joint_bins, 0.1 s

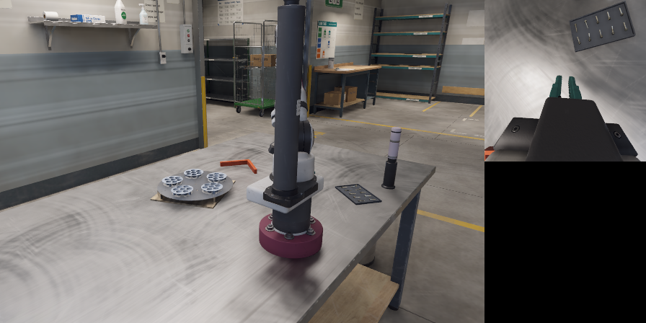R joints 50 33 128 -92 36 165, 139 -356 70, -25 -50 -83, -60 75 -28, 13. Camera -425 704 510, 61 -72 -33, -77 -64 -1

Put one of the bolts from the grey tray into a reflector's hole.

137 134 128 116 136 120 42
